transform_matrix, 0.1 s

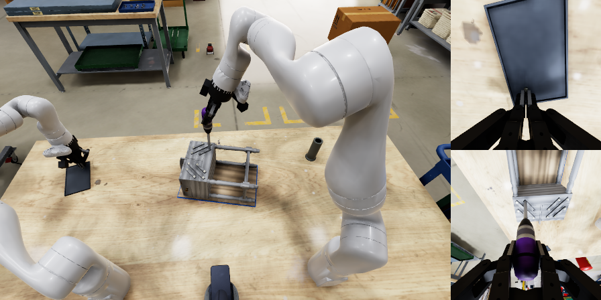R 482 14 313, 9 38 -92, -97 26 1, 33. L 535 578 28, 0 0 -100, -12 99 0, 2. Camera -84 -5 821, 63 -4 -77, -7 -100 0
right matrix: -0.240 -0.966 0.094 0.482 -0.888 0.257 0.382 0.014 -0.393 0.009 -0.919 0.313; gripper: 0.033
left matrix: -0.993 -0.117 0.000 0.535 -0.117 0.993 0.000 0.578 0.000 0.000 -1.000 0.028; gripper: 0.002

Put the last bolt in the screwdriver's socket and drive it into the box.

right matrix: -0.239 -0.966 0.099 0.483 -0.889 0.259 0.378 0.014 -0.390 0.003 -0.921 0.308; gripper: 0.022
left matrix: -0.993 -0.118 0.002 0.535 -0.118 0.993 0.000 0.579 -0.002 0.000 -1.000 0.028; gripper: 0.000
